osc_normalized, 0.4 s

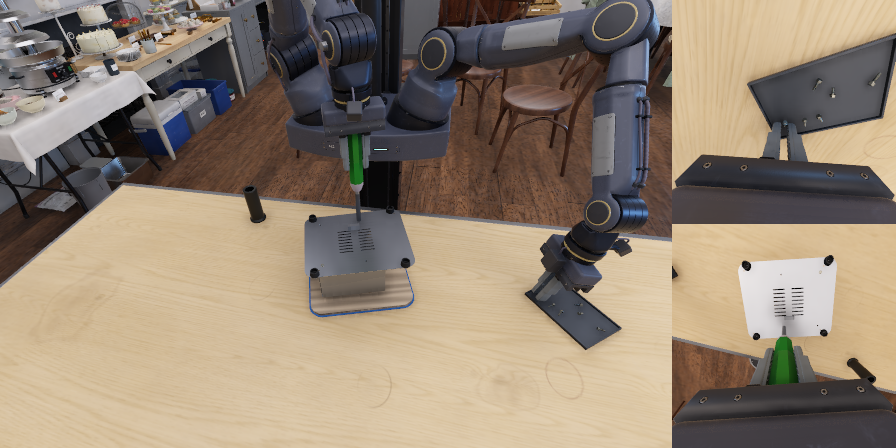R 414 50 285, 0 0 -100, 36 -93 0, 27. L 455 455 17, 7 -26 -96, 96 28 0, 9. Camera 1000 199 657, -71 -25 -66, -26 96 -8

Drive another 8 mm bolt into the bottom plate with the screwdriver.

[0.000, 0.000, 0.000, 0.000, 0.000, 0.000, 1.00, 0.000, 0.000, 0.000, 0.000, 0.000, 0.000, 0.83]
